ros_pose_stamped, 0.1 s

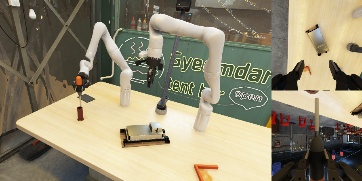R 446 -484 1020, 82 52 -26, -53 85 0, 34. L 401 0 1172, -1 -1 -100, -98 -17 1, 66. Camera 1173 251 1484, -83 -36 -42, -43 90 8
right_pose: {position: {x: 0.4457, y: -0.4835, z: 1.0204}, orientation: {x: -0.221, y: 0.763, z: 0.169, w: 0.583}}
right_gripper: {position: 0.0339}
left_pose: {position: {x: 0.4005, y: 0.0003, z: 1.1718}, orientation: {x: 0.766, y: -0.643, z: -0.001, w: 0.004}}
left_gripper: {position: 0.0659}

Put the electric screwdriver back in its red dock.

right_pose: {position: {x: 0.4410, y: -0.4960, z: 0.9963}, orientation: {x: -0.210, y: 0.764, z: 0.159, w: 0.589}}
right_gripper: {position: 0.0001}
left_pose: {position: {x: 0.4005, y: 0.0002, z: 1.1719}, orientation: {x: 0.766, y: -0.643, z: -0.001, w: 0.004}}
